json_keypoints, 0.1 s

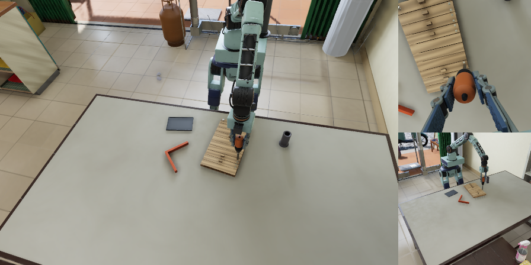R 617 103 174, 0 1 -100, 14 99 1, 37. Base. Camera 1201 130 1025, -57 -20 -80, -23 97 -8
{"arm": {"points": [616.4, 101.3, 293.8, 612.8, 74.7, 173.4, 620.6, 130.8, 174.2]}, "base": [0.0, 0.0, 0.000]}

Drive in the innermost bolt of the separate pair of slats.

{"arm": {"points": [607.8, 102.8, 289.6, 604.8, 80.9, 169.3, 611.3, 127.6, 169.9]}}
